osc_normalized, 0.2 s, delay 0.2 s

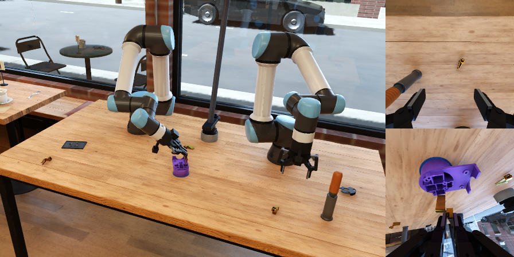R 393 -15 880, -47 55 -69, -86 -47 21, 12. L 510 498 960, -1 -1 -100, 0 -100 1, 85. Camera 1699 484 1664, -85 -30 -43, -35 94 4

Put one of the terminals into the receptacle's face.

[-0.003, -0.007, -0.024, 0.012, -0.006, 0.001, 0.84, 0.000, -0.001, 0.000, 0.000, 0.000, 0.000, -1.00]
